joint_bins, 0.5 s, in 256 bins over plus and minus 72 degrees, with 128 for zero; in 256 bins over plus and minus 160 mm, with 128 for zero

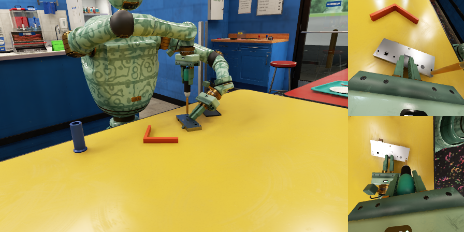R joints 117 -9 -99 84 -103 96 151, 420 118 175, 0 0 -100, -100 -1 0, 34. L joints 74 42 -82 88 140 -67 118, 489 85 31, -20 -76 -61, -97 25 0, 12. Torso joints 234. Base. Camera 1215 -626 411, -72 60 -35, 65 76 -3

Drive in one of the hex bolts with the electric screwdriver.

128 128 128 128 128 128 128 57 128 128 128 128 128 128 128 29 128 128 128 128
